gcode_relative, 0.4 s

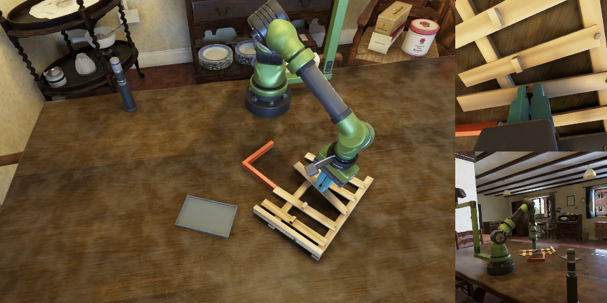R 422 55 808, -13 -10 -99, 85 50 -16, 7. Camera 884 -242 1508, -66 6 -74, 14 99 -4

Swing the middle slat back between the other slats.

G91 G1 X6.3 Y-12.0 Z-4.5 A2.6 B-1.7 C8.6 S0.3
